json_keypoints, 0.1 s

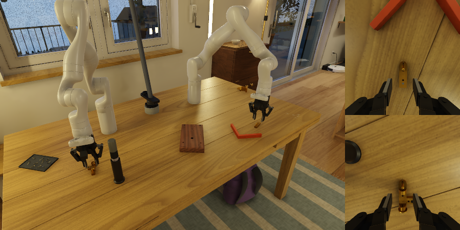R 362 -514 62, 1 0 -100, -34 -94 0, 38. L 556 406 63, 0 1 -100, -96 -30 -1, 38. Camera 1186 -616 687, -73 49 -48, 57 82 -3
{"right": {"points": [361.3, -514.1, 182.2, 372.0, -486.4, 62.3, 352.3, -541.5, 62.1]}, "left": {"points": [555.2, 405.3, 183.0, 528.0, 397.6, 62.8, 583.5, 414.7, 63.2]}}

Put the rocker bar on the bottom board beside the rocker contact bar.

{"right": {"points": [361.3, -514.1, 175.2, 371.9, -486.0, 55.3, 352.5, -541.8, 55.1]}, "left": {"points": [554.6, 407.2, 175.0, 527.3, 399.7, 54.8, 583.0, 416.4, 55.2]}}
